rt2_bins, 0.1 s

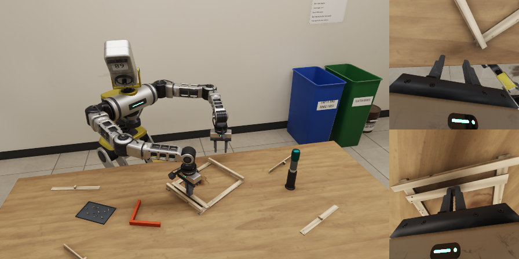R 584 -122 28, -2 0 -100, -100 9 2, 7. L 516 209 57, 0 0 -100, -82 -57 0, 43. Base. Camera 1277 -831 931, -58 64 -50, 75 66 -4

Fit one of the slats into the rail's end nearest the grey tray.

0 128 129 130 128 128 128 254 128 128 128 128 128 128 155 128 128 128
